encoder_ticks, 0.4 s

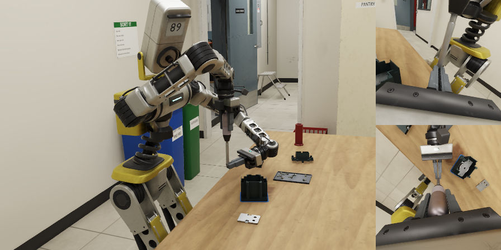R joints 126 -10 -102 98 -55 69 37, 263 124 259, -1 0 -100, 87 -49 -1, 35. L joints 40 52 -71 90 -40 87 -111, 270 133 93, -63 -76 -16, -77 63 0, 3. Torso joints 398. Base. Camera 789 -1313 667, -42 87 -25, 90 42 -6
3479,1931,888,3165,1423,2837,2474,35,2501,2635,1239,3067,1596,3041,784,3,398,0,0,2048

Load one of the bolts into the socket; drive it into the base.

3482,1931,890,3164,1423,2839,2476,22,2500,2634,1239,3068,1600,3041,784,0,398,0,0,2048
